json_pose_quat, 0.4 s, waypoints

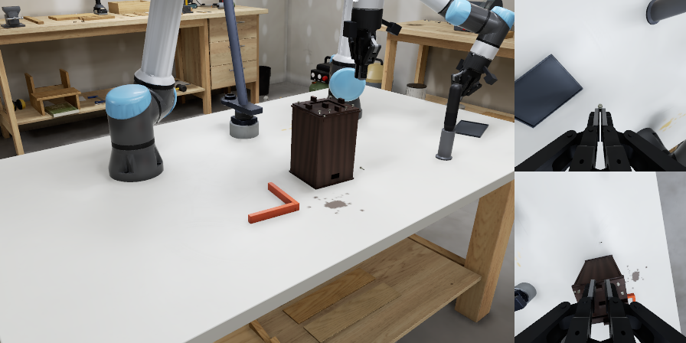R 429 66 287, 0 -1 -100, 93 -36 0, 13. L 424 571 123, -21 -28 -94, -26 -91 33, 2. Camera 1212 -870 544, -72 55 -42, 61 79 0
{"right": {"position": [0.429, 0.066, 0.287], "rotation": [0.004, 0.823, 0.567, -0.004], "gripper": 0.013}, "left": {"position": [0.424, 0.571, 0.123], "rotation": [0.157, 0.973, -0.146, -0.083], "gripper": 0.002}}

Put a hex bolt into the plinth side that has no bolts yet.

{"right": {"position": [0.443, 0.089, 0.284], "rotation": [-0.002, 0.819, 0.573, 0.000]}, "left": {"position": [0.434, 0.482, 0.167], "rotation": [0.252, 0.913, -0.319, -0.022], "gripper": 0.000}}
